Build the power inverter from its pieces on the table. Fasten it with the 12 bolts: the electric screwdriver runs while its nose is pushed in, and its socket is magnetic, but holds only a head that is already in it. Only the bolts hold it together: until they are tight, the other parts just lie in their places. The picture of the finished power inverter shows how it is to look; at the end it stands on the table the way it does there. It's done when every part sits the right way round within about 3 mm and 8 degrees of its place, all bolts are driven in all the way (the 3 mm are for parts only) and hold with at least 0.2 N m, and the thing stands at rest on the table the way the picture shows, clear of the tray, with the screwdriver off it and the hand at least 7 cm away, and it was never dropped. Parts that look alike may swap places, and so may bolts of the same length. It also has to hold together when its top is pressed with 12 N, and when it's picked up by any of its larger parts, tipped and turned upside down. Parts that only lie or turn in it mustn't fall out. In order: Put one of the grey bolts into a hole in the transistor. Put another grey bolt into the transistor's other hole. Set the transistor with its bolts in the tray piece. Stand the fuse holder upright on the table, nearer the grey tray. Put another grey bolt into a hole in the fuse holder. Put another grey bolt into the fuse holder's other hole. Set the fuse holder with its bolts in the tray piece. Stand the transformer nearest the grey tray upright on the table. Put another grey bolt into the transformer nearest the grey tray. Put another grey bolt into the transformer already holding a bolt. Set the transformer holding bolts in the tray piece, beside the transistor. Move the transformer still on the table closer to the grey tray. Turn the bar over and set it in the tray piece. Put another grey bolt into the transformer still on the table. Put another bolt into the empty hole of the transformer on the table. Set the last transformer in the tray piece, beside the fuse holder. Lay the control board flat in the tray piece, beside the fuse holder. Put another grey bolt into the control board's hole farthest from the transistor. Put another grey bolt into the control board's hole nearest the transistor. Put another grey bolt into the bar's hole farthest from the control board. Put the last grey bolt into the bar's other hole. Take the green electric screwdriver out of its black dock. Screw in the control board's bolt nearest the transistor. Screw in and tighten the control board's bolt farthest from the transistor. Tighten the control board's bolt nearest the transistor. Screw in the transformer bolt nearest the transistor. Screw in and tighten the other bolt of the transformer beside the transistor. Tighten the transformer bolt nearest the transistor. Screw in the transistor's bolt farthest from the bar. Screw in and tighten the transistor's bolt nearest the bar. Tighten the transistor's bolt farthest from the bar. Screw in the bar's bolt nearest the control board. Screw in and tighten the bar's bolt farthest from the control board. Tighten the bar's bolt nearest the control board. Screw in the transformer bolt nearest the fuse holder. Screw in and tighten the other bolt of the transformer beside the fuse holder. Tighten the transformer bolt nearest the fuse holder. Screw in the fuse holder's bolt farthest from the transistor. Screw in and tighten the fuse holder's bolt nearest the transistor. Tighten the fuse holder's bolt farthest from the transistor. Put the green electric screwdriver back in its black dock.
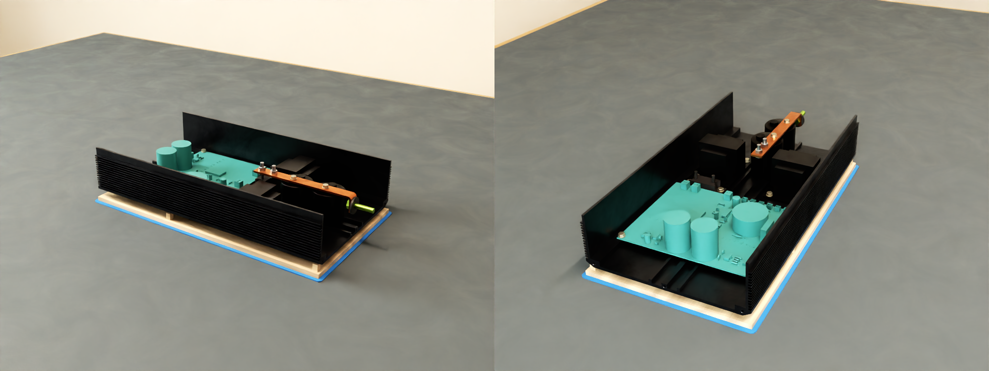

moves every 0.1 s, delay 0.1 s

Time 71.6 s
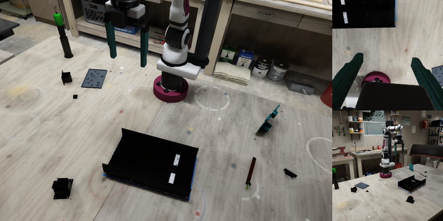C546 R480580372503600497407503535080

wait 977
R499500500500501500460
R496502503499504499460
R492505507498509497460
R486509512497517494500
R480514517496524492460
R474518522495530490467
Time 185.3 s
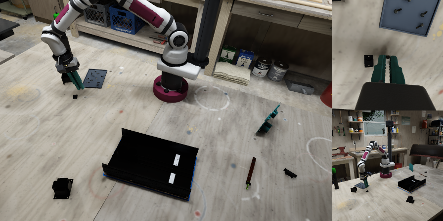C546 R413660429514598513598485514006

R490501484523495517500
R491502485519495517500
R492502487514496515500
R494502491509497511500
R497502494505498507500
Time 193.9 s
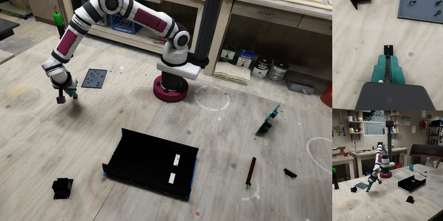C546 R408661421488587547599510506006

hold
R500500500500500501500
hold
R500500500500500500500
hold
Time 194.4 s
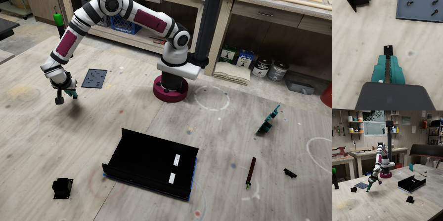C546 R408661421488587548599511505006

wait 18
R500501500
R499503500
R499505501
R500508501
R501510501
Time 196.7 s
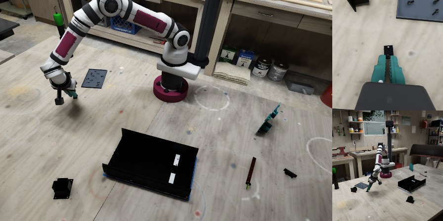C546 R407663421488587548599511505006

R500509500
R500506500
R500503500
R500502500
R500502500
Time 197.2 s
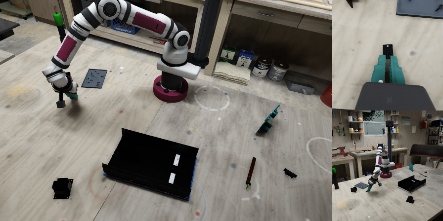C546 R408666422488587548599511505006

hold
R500503500
R499503500
hold
R499503499
R500503499
R501503499
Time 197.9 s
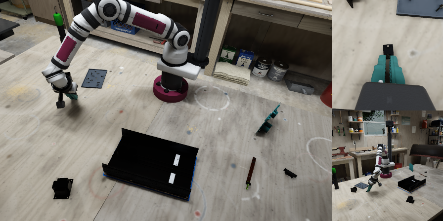C546 R407666421488587549599511505006

R502503498
hold
R500503498
hold
R498503499
